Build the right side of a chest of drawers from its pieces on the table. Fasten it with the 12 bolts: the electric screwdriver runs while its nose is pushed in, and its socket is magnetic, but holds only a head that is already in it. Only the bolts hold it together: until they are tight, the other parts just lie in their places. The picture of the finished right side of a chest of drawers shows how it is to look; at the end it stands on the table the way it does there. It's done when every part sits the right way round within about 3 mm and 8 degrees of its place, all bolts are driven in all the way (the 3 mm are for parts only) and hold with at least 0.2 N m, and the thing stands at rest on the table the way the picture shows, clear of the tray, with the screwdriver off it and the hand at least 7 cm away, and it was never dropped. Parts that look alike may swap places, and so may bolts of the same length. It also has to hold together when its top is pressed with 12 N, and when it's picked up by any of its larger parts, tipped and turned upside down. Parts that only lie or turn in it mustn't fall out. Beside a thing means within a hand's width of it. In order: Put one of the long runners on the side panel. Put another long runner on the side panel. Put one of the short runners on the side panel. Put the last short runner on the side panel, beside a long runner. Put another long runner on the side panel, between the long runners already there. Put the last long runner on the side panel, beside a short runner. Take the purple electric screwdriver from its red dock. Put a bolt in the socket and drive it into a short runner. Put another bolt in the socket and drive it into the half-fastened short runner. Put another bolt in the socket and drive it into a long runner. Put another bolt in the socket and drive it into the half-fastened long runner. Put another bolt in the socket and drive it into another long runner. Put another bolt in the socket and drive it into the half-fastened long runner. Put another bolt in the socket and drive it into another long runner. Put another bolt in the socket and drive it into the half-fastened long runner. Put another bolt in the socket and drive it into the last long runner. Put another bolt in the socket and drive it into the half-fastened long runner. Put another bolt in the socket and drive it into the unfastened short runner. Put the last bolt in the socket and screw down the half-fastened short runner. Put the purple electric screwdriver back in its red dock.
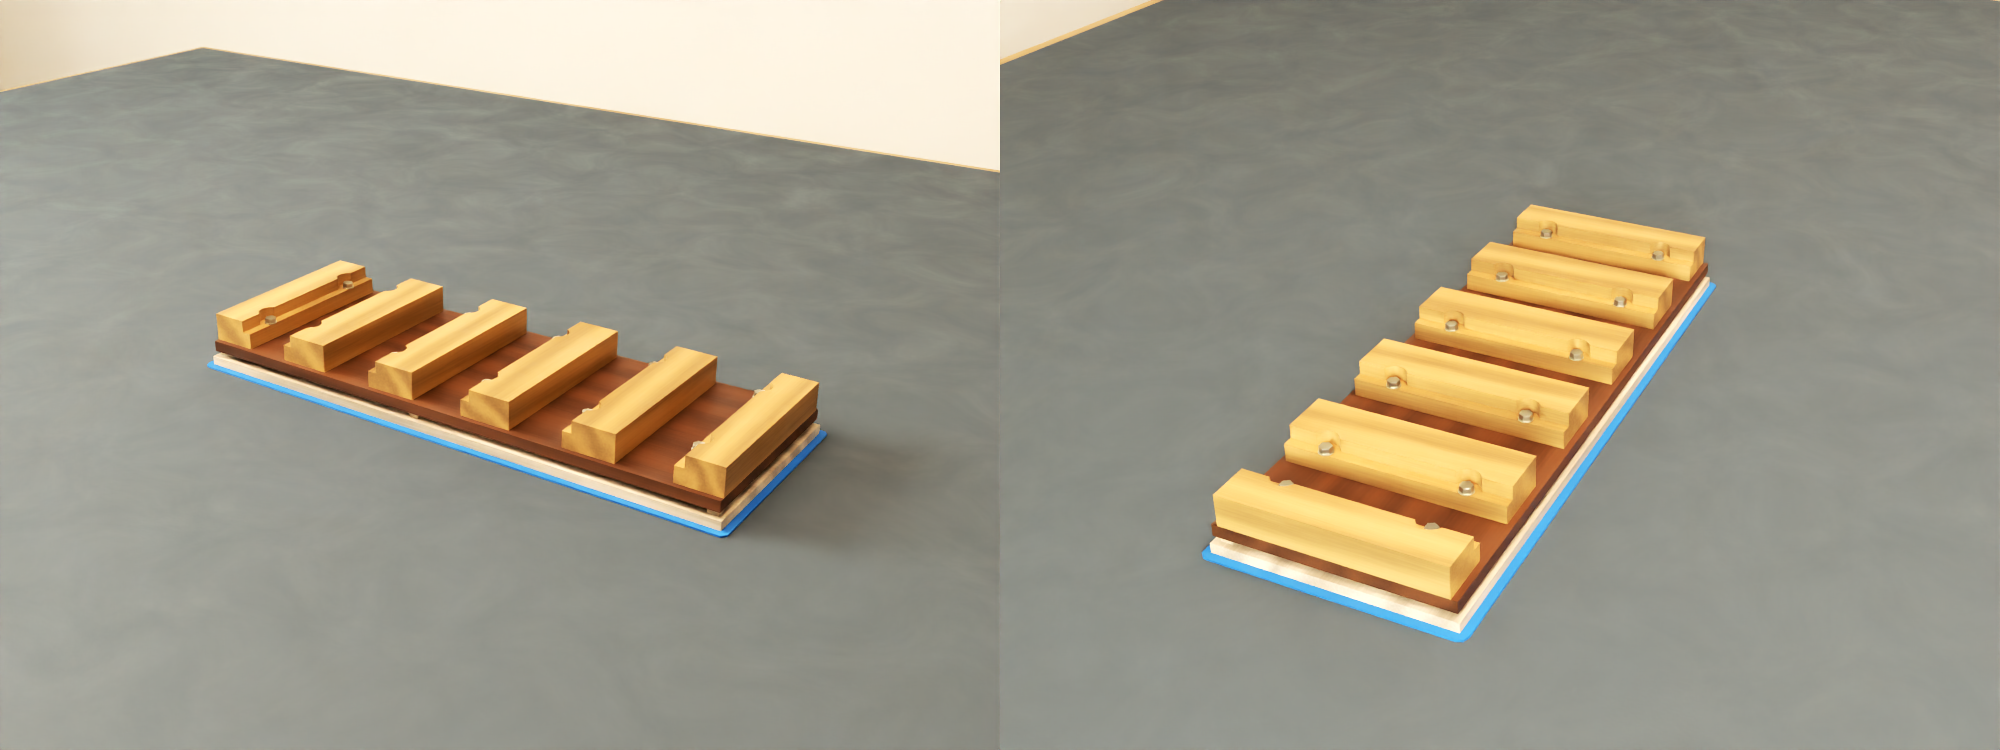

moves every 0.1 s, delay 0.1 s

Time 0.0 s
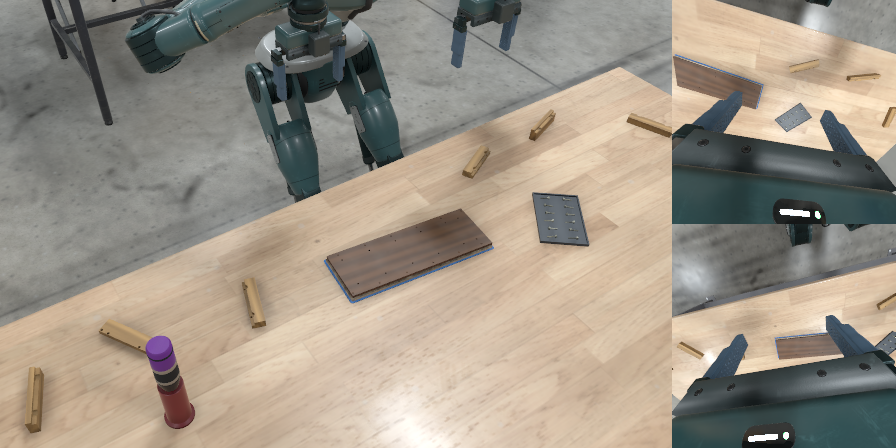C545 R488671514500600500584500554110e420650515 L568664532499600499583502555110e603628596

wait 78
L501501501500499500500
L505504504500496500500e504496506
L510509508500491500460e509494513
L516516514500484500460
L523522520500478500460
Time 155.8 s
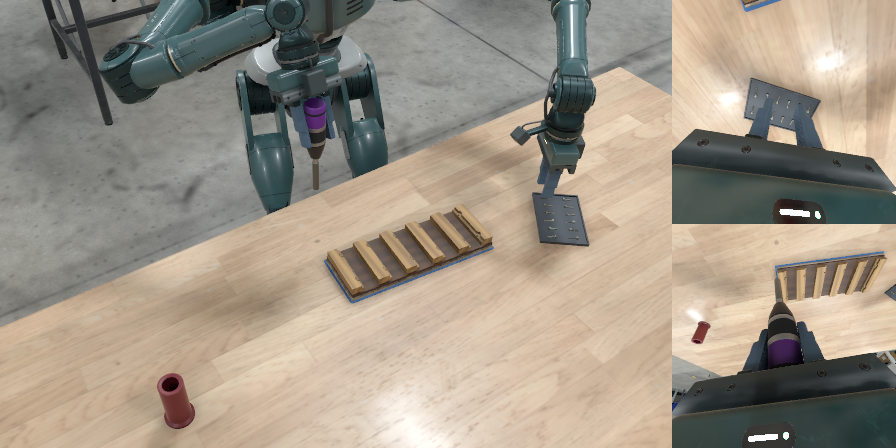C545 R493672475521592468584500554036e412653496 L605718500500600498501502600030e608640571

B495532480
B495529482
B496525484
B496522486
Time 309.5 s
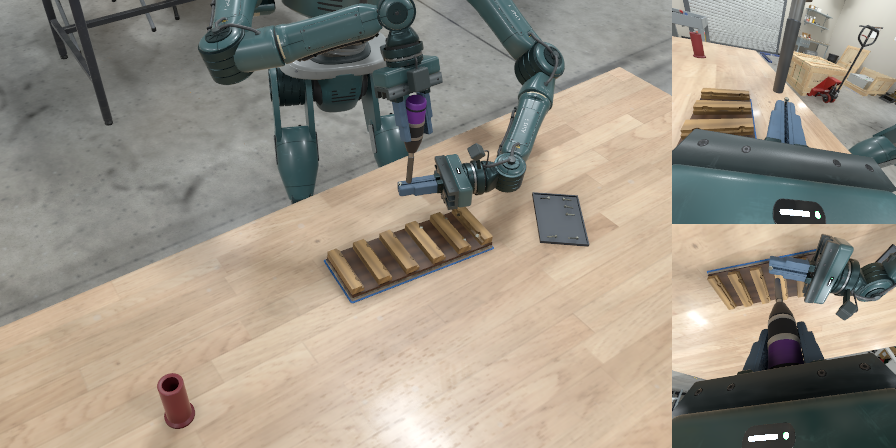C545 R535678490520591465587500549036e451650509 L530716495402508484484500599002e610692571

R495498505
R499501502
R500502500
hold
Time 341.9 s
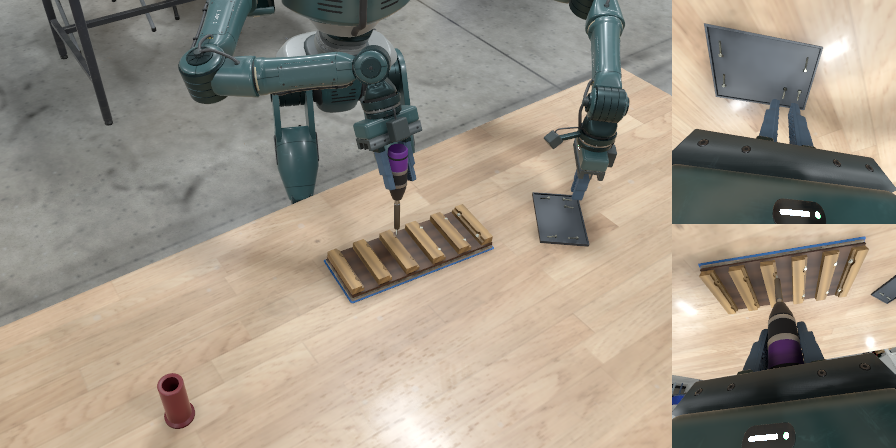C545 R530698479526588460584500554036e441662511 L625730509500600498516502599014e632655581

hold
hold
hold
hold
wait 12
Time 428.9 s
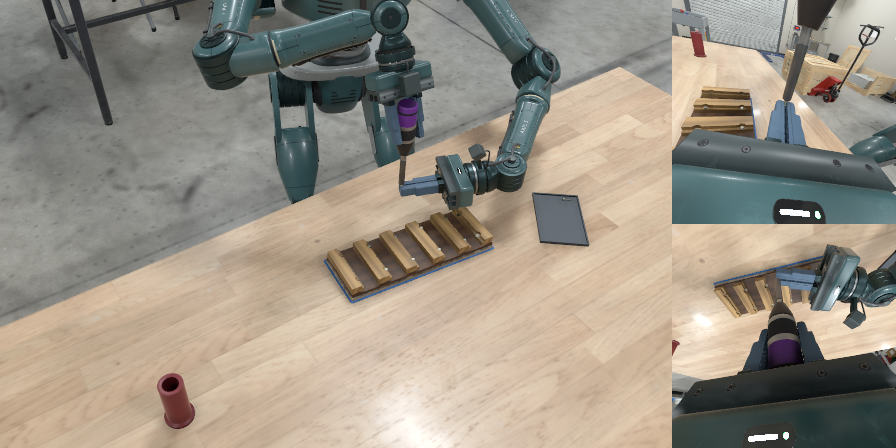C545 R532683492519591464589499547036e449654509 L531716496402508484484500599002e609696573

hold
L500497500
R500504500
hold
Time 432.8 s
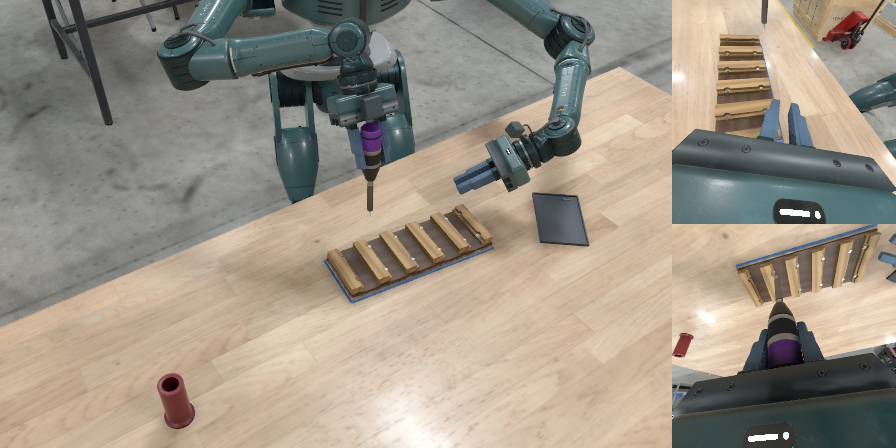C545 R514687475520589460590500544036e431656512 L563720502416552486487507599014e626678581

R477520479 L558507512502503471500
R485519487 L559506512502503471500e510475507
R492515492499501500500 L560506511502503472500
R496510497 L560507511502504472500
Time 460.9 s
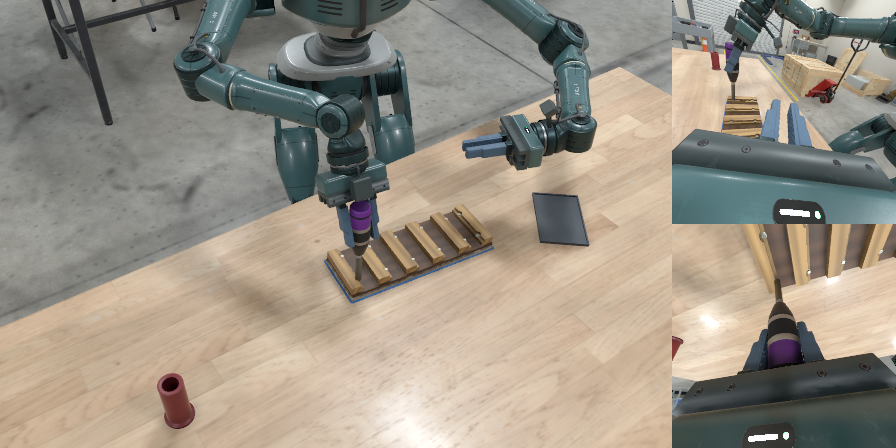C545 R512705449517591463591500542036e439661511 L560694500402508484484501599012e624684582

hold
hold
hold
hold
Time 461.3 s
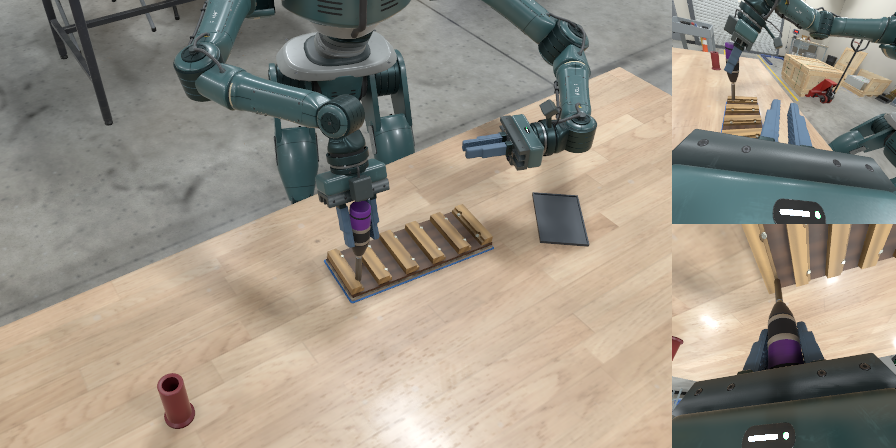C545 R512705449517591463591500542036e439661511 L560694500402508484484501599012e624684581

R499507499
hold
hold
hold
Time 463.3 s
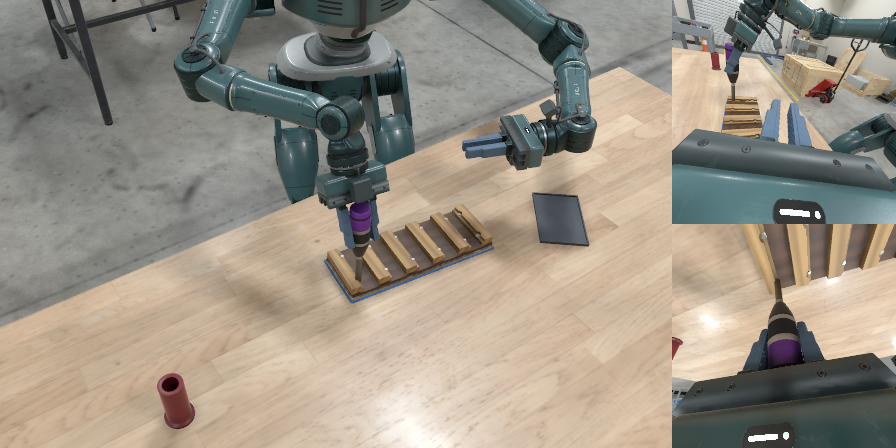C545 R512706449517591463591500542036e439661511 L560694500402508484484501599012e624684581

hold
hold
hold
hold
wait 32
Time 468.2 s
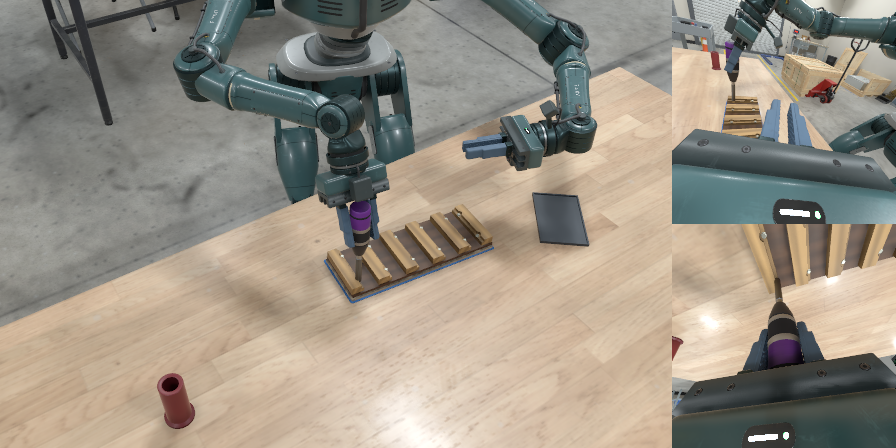C545 R512705448517591463591500542036e439661511 L560695499402508484484500599012e624684581

R500488500
R500486501
R500482502
R497477501
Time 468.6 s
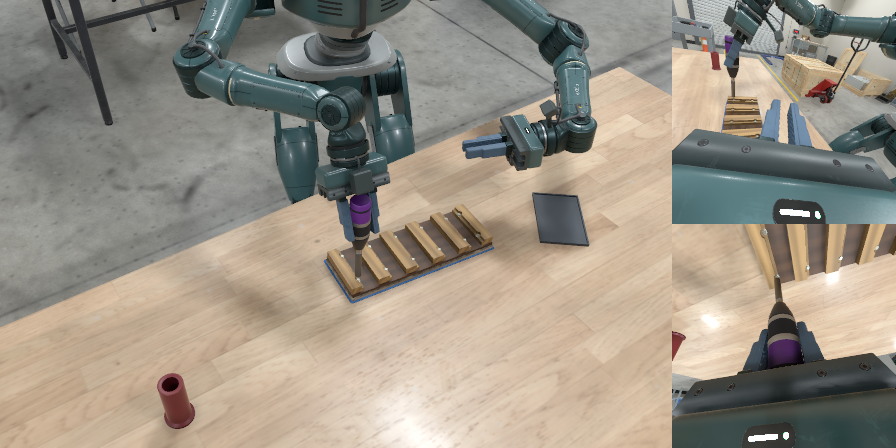C545 R511700448517591463591500542036e439659511 L560694499402508484484501599012e624684581

R492474500501501500500
R483477499501504500500
R472481498501506500500
R460487496501508500500
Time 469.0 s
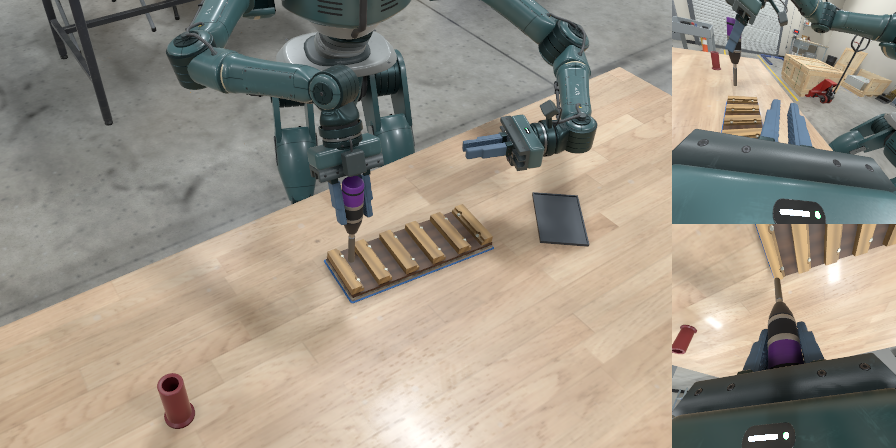C545 R507691448516592463592500539036e437654510 L560695499402508484484501599012e624684581

R451491495500510500500e470500508
R446493495500511501500
R444493495501512500500
R444493495501512500500
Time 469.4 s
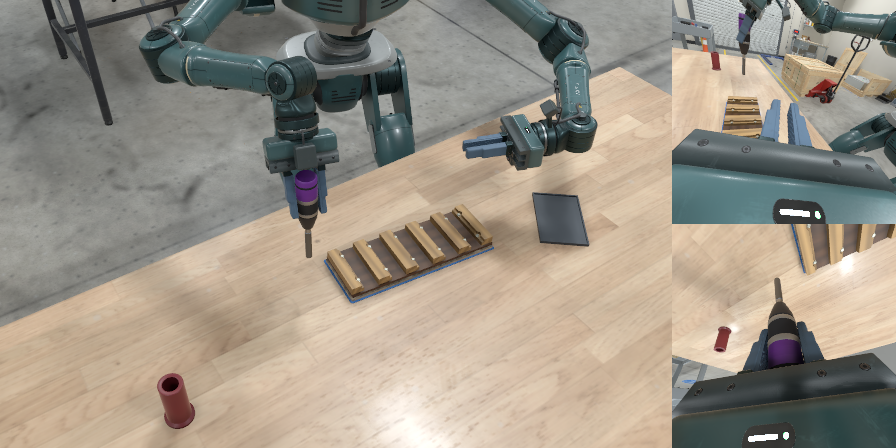C545 R486687446510592462597500525036e425654514 L560695499402508484484501599012e623683581

R445492494500511500500
R446492495500511501500
R445492496500512501500
R444492496500512500500
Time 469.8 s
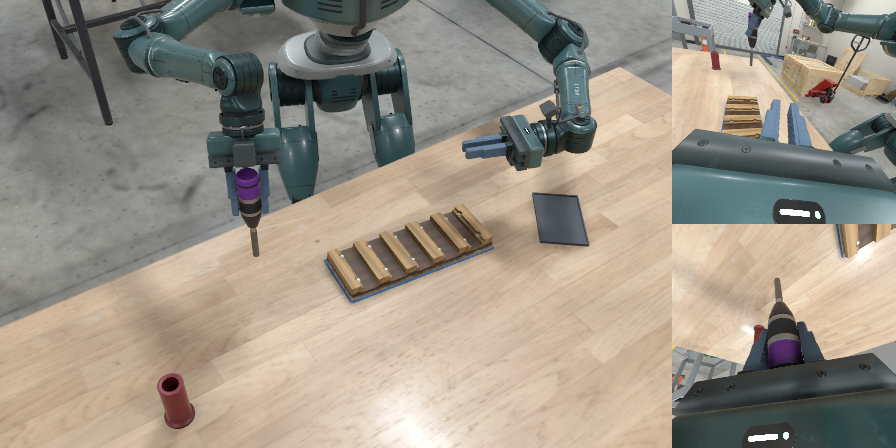C545 R463684444503592461600500509036e413652519 L560695499402508484484500599012e623683581

R444492496500511500500
R445492496499511500500
R446493496499511500500
R451494496499510500500
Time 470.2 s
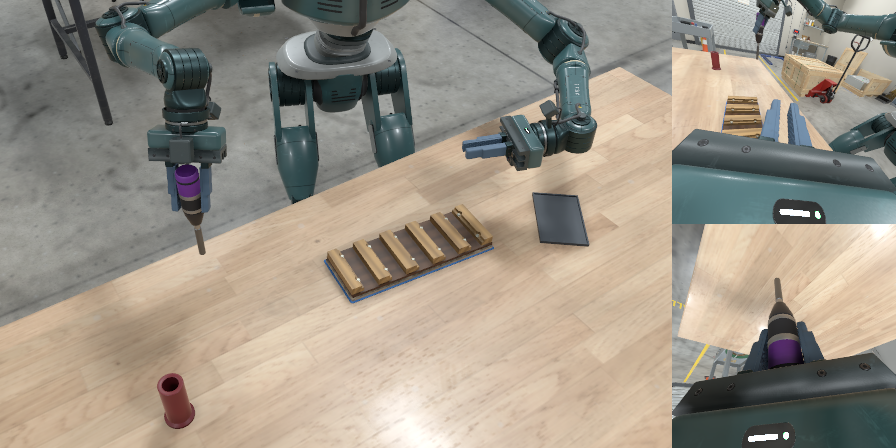C545 R439681442497592461600500492036e403651525 L560695499402508484484501599012e623683581

R459495497499509500500
R471496498499506501500
R482496499500504501500
R492497499500502500500
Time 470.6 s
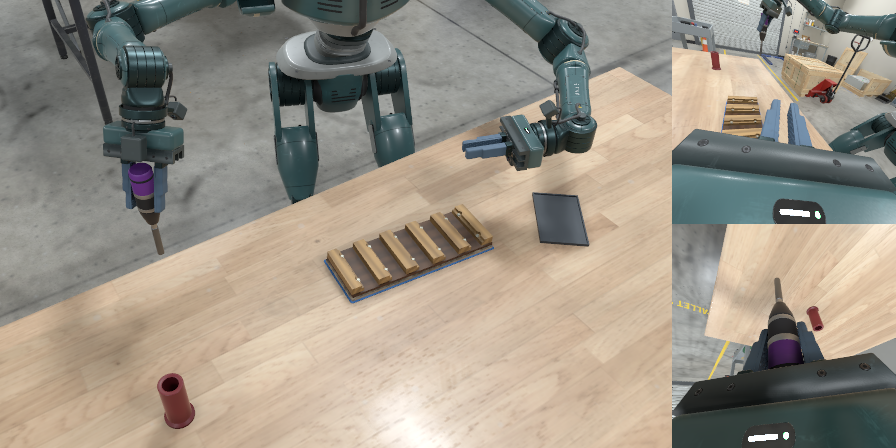C545 R424680441493591460598500481036e398650530 L560695499402508484484501599012e623683581

hold
hold
R500500501
hold
hold
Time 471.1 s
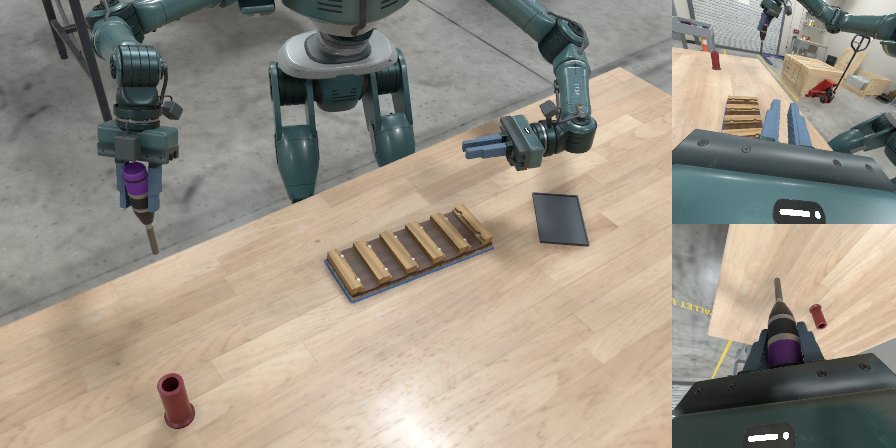C545 R422680441492591460598500480036e398650530 L560695499402508484484500599012e623683581

hold
B501497503
B501492507
B502487511
B503482515
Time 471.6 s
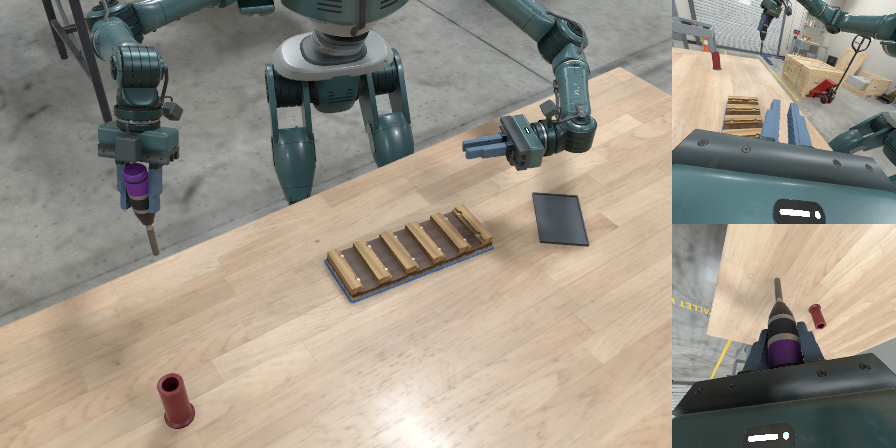C545 R423680439492591460598500481036e397650528 L560695499402508483483501599012e622683582

B505478520
B506473524
R500499500 B506470527
B506467530
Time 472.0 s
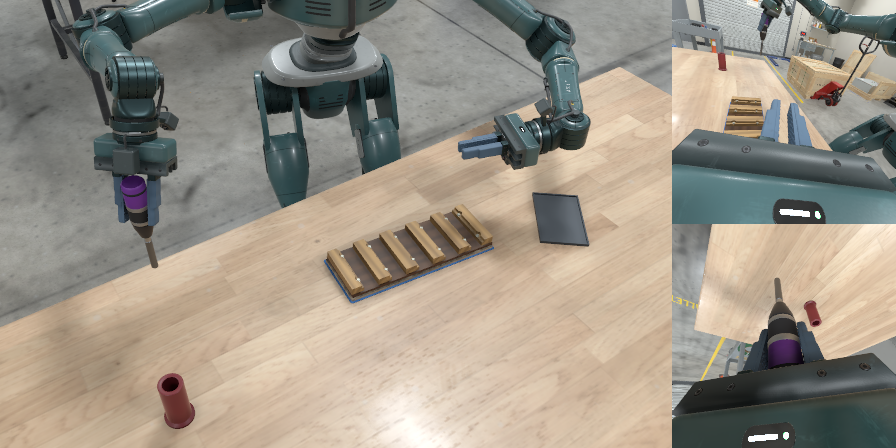C545 R424680431495591460599500486036e394650519 L558695499403508477477501597012e616683585

B507465532
B508463533
B508462534
B508462534
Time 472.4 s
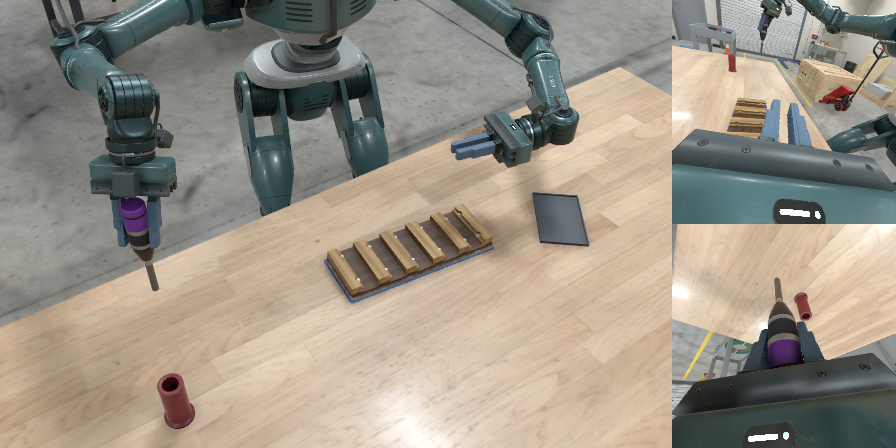C545 R427680419498591460600500495036e389650503 L554695498405508469469501595012e604683589

B508462534
B507463533
B507465531
B506469528
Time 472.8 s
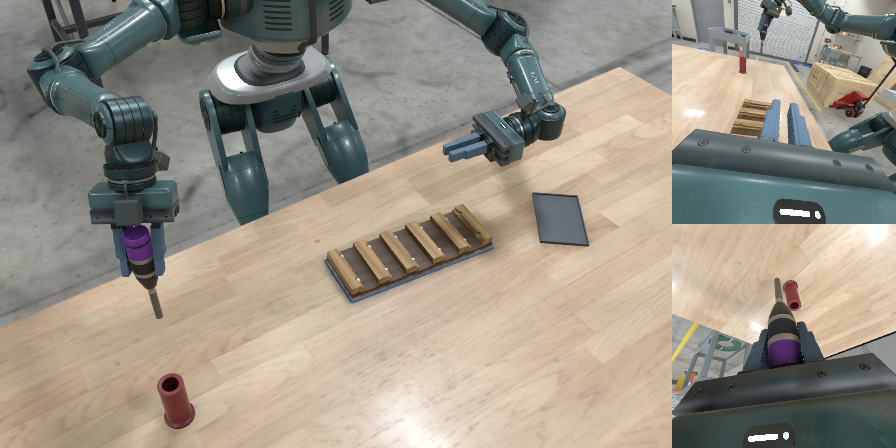C545 R432680405502592460600500505036e386650485 L551695496409508459459500591012e591683592

B506472525
B505475522
B504479519
B503484514
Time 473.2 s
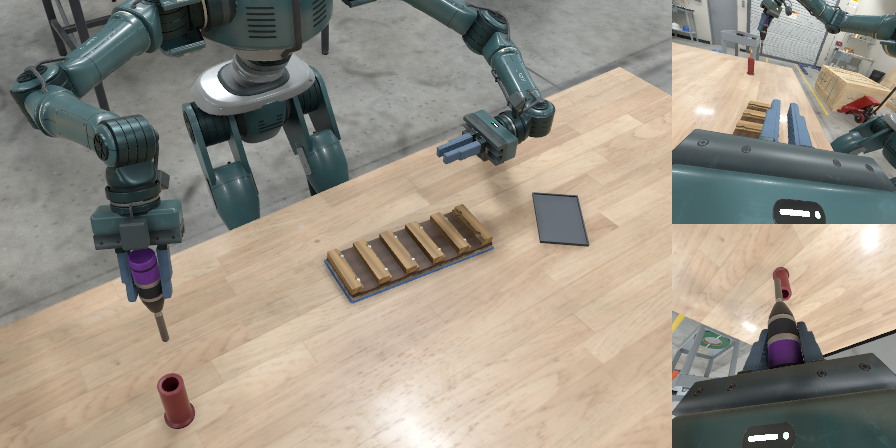C545 R437680395505591460599500513036e385650471 L548695495412508453453501588012e581683593

B502490510
B501495505
hold
hold
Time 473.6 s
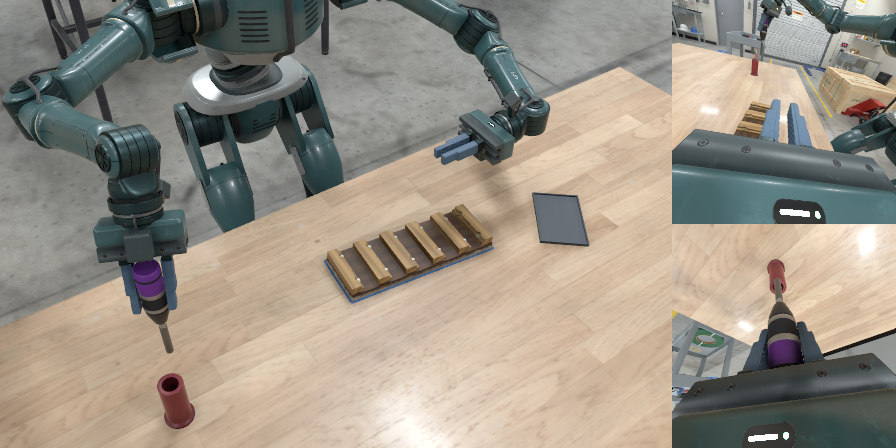C545 R439680391507592460599500516036e385650465 L547695494414508450450500587012e577683593

hold
hold
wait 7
R499500500
R499501500
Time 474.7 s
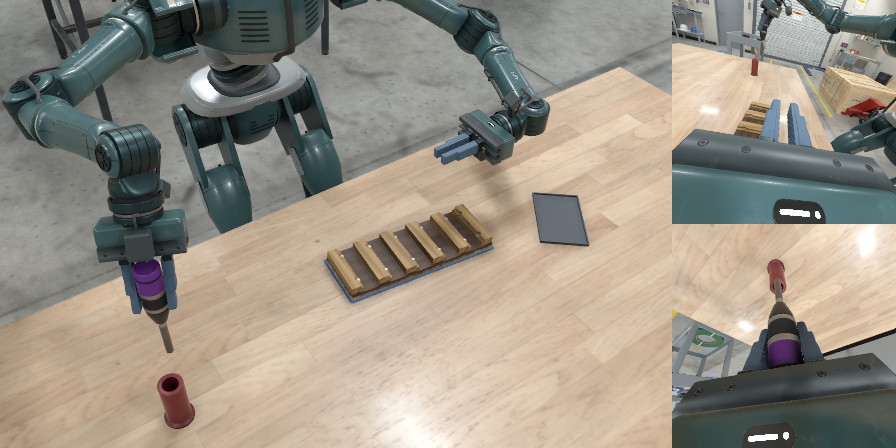C545 R439680391507591460599500516036e385650466 L547695494414508450450501587012e577683593

R498502499500501500500
R497502499
R497501500
hold
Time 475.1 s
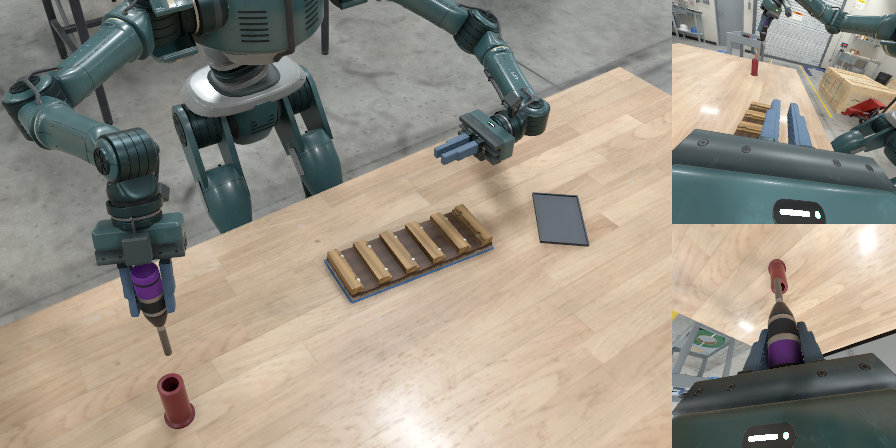C545 R438681390506591460599500515036e384650466 L547695494414508450450500587012e577683593

hold
R500499500
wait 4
R500499499
R501499495
R502500490
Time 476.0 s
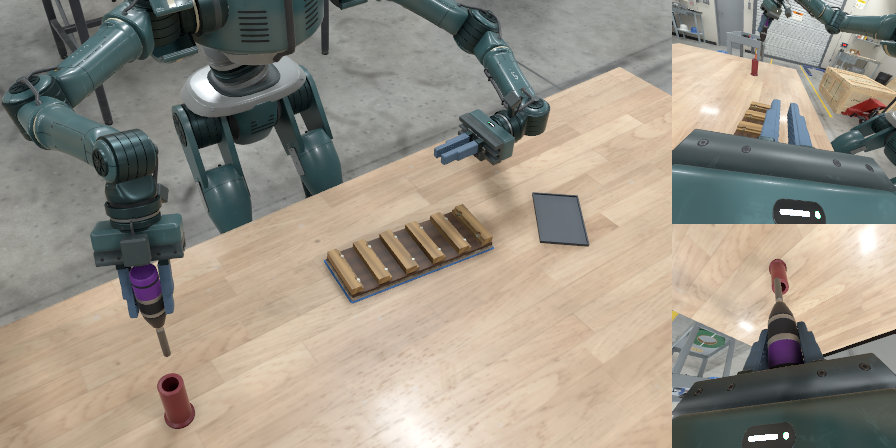C545 R438681390506592460599500515036e384650466 L547695494414508450450501587012e577683593

R503501484
R503504481
R503511485
R502519492
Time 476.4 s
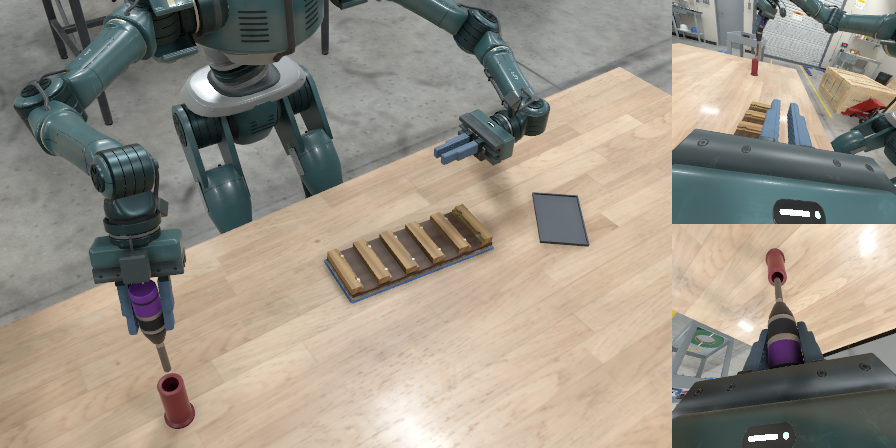C545 R439683383507592460599500515036e389650464 L547695494414508450450500587012e577683593

R501525497
R500529499
R500533501
R501535501
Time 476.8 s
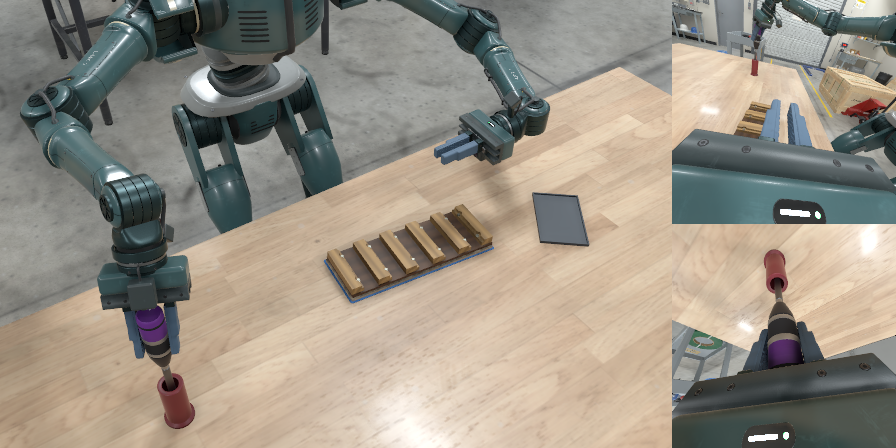C545 R440694382506591460599500515036e391654464 L547695494414508450450500587012e577683593

R501530501
R500523501
R499516501
R499512500
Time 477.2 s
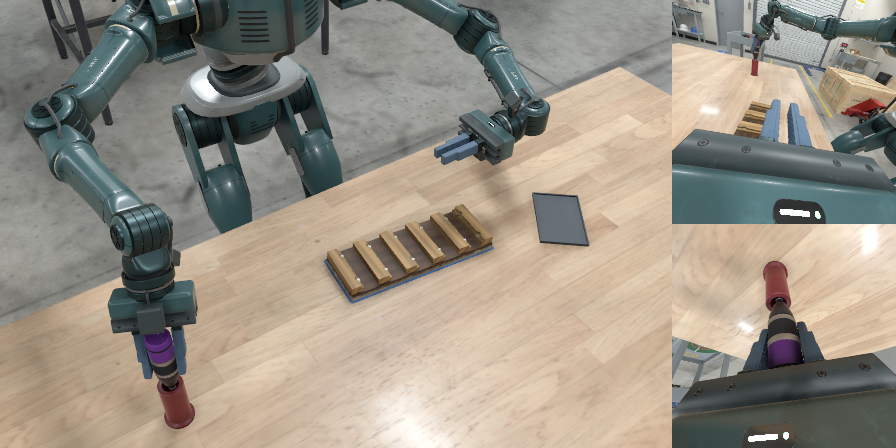C545 R440706382506591460599500515036e390658464 L547695494414508450450500587012e577683593

R500507500
R500504500
hold
hold
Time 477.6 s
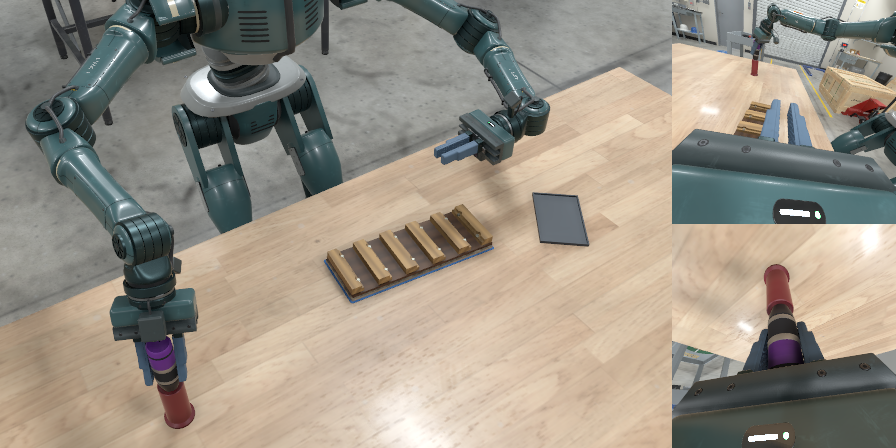C545 R439709382506591460599500515036e390660464 L547695494414508450450501587012e577683593

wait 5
R500500501500500500534
hold
R500501500
hold
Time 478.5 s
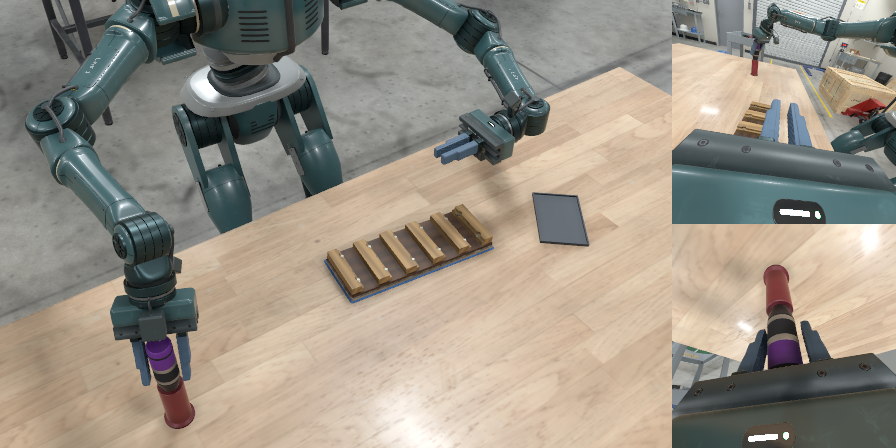C545 R440709382506591460599500515050e390660464 L547695494414508450450501587012e577683593

hold
hold
hold
R500497501
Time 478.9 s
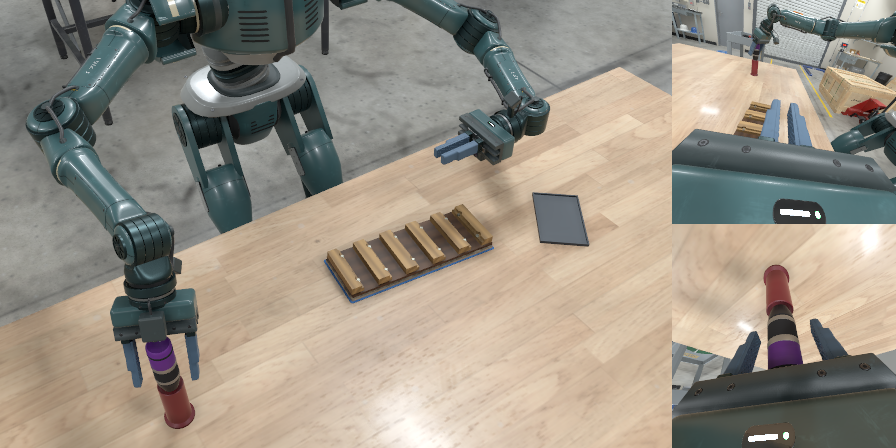C545 R440710382506591460599500515070e390660464 L547695494414508450450501587012e577683593

R499493503
R498487506
R498483508
R498477510
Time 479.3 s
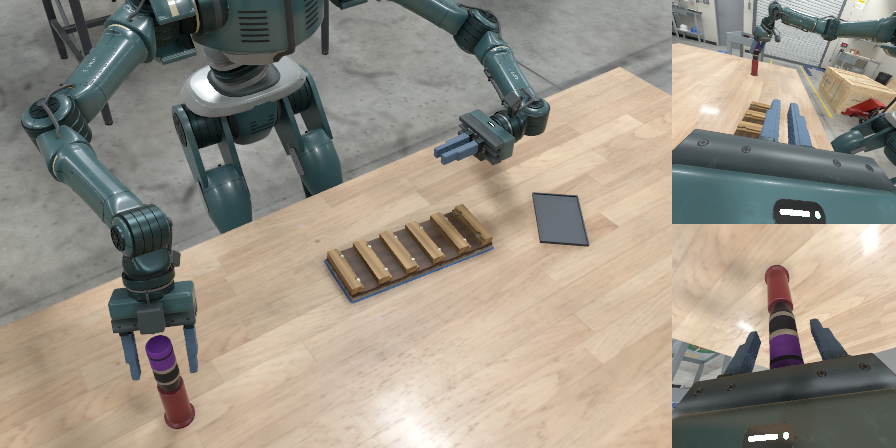C545 R439706383506591460599500515070e389659465 L547695494414508450450501587012e577683593

R498472512
R498468513
R498468513
R498470512
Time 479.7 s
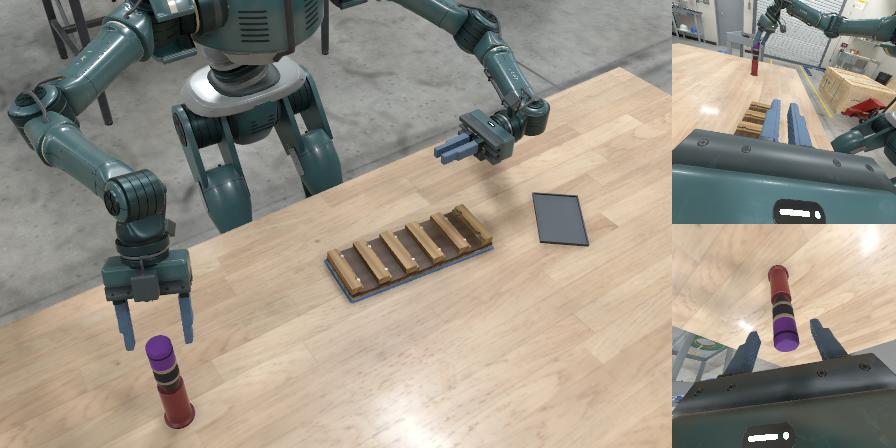C545 R438694388506591460599500515070e384655466 L547695494414508450450501587012e577683593

R498475511
R498484508
R499492504
R500497501
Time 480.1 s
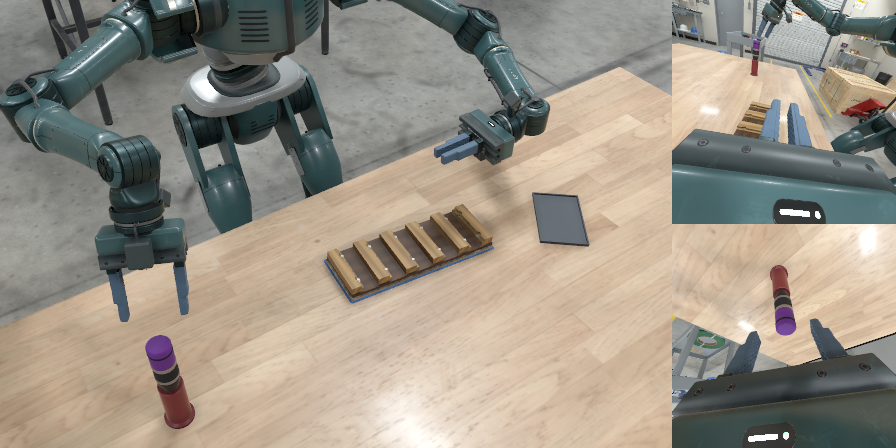C545 R438685393506591460599500515070e382652467 L547695494414508450450501587012e577683593

hold
R500500500
hold
hold
